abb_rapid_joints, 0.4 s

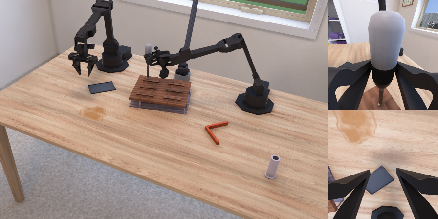R joints 11 8 93 0 79 0, 448 -396 155, 0 0 -100, 19 -98 0, 48. L joints 64 29 80 87 46 78, 199 -144 214, -36 -90 -26, -93 37 -1, 36. Camera 1721 614 1085, -74 -31 -59, -42 91 4
T_ROB_R: MoveAbsJ [10.9,8.1,92.9,-0.2,79.2,0.1], vmax, fine, tool0;
T_ROB_R: g_MoveTo 48.1;
T_ROB_L: MoveAbsJ [63.8,28.7,79.9,86.6,46.0,78.4], vmax, fine, tool0;
T_ROB_L: g_MoveTo 36.0;

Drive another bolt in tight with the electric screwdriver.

T_ROB_R: g_MoveTo 48.0;
T_ROB_L: MoveAbsJ [63.3,28.9,80.8,87.9,46.3,76.6], vmax, fine, tool0;
T_ROB_L: g_MoveTo 26.0;
